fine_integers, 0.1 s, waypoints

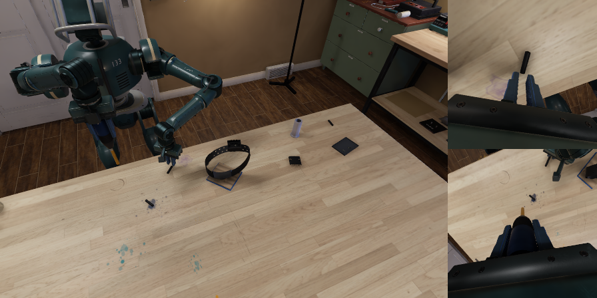R 546 -19 1148, 0 0 -100, 10 100 0, 38. L 415 168 796, -9 1 -100, -65 -76 5, 15. Base. Camera 1222 104 1691, -64 26 -72, 37 93 0
54554,-1938,114773,-1535,-31356,-58,3769,41512,16793,79565,29263,-10787,-1300,1501,0,0,0

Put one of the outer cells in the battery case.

54542,-1957,114874,-1534,-31356,-62,2766,42952,15728,78728,28491,-10744,-3563,1500,-3,74,2
